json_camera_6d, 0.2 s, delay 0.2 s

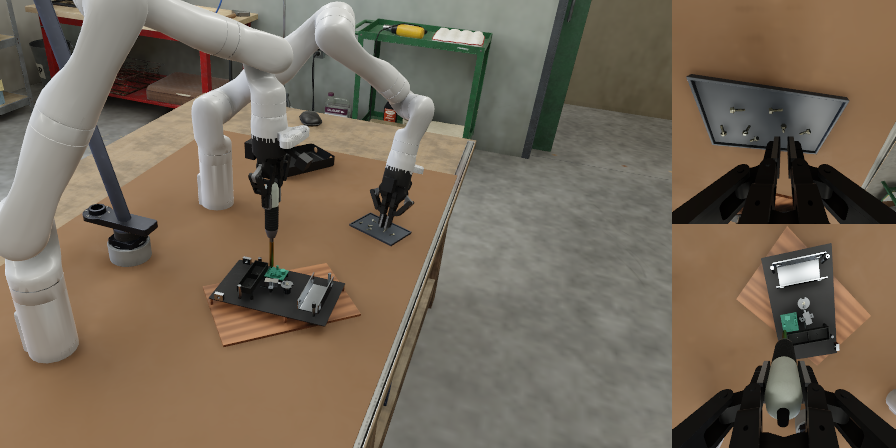R -141 -63 1254, -3 86 51, -45 44 -78, 31. L 137 -13 1576, -23 95 23, 85 31 -43, 8. Camera 829, 6 -86 -51
{"right": {"position": [-0.141, -0.063, 1.254], "rotation": [0.893, 0.252, -0.373, -0.449, 0.442, -0.776], "gripper": 0.031}, "left": {"position": [0.137, -0.013, 1.576], "rotation": [0.480, -0.091, 0.872, 0.846, 0.312, -0.433], "gripper": 0.008}}

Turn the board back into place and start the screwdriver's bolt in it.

{"right": {"position": [-0.142, -0.058, 1.257], "rotation": [0.893, 0.251, -0.374, -0.449, 0.442, -0.777], "gripper": 0.021}, "left": {"position": [0.137, -0.013, 1.576], "rotation": [0.480, -0.091, 0.872, 0.846, 0.312, -0.433], "gripper": 0.009}}
